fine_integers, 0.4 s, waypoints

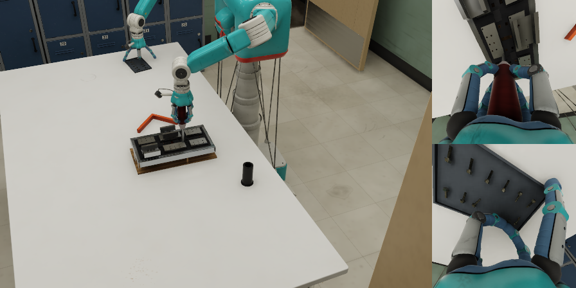R 495 -332 13, 0 0 -100, -5 -100 0, 0, tips 0 -3 110, 81 0 119, 0 5 111, -81 0 119. L 448 510 180, 2 0 -100, 50 -87 1, 26, tips 0 21 122, 21 0 122, 0 -19 122, -19 0 122. Base. Camera 754 2011 1233, -22 -76 -61, -96 28 1
49527,-33215,1342,-31383,829,-72,0,0,-345,11048,8119,0,11916,0,542,11094,-8110,0,11932,44800,50963,17964,30282,8118,219,2644,0,2103,12224,2058,0,12222,0,-1881,12193,-1893,0,12180,0,0,0

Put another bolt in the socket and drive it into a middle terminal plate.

49550,-33190,1346,-31388,831,-67,0,0,358,10498,8270,0,11816,0,-815,9892,-8260,0,11782,44808,50884,20071,30260,8111,139,1139,200,-904,10224,-1936,800,8727,1100,1024,10303,1007,1100,10371,19,0,0
